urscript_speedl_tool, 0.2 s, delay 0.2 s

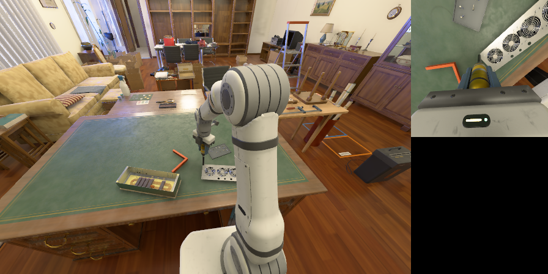R -11 555 517, -2 100 -1, 75 1 -66, 33. Base. Camera 709, 0 66 75, 100 0 0

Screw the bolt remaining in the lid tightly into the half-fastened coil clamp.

speedl(in_tool([0.001, -0.001, 0.003, 0.00, 0.00, 0.00]), a=5)
rq_move(255)
set_base([0.000, 0.000, 0.00])
